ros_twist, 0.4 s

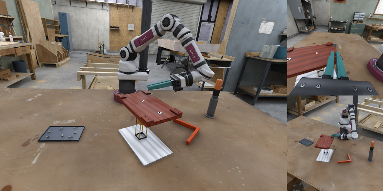R 328 78 201, 1 -97 -25, -100 0 -4, 6. Camera 910 -54 407, -91 16 -38, 15 99 7

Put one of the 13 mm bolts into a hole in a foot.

twist: {linear: {x: -0.004, y: -0.002, z: -0.004}, angular: {x: 0.00, y: 0.00, z: 0.00}}
gripper: {position: 0.000}
